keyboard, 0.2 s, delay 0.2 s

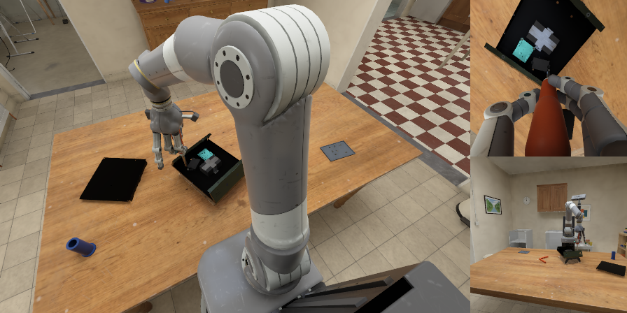R -215 537 477, 0 100 0, -11 0 -99, 18, tips 0 -22 175, 30 7 178, 0 19 177, -30 94 176. Base. Camera 775, 0 79 62, 100 0 0

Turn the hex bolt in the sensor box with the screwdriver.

> r2 x15
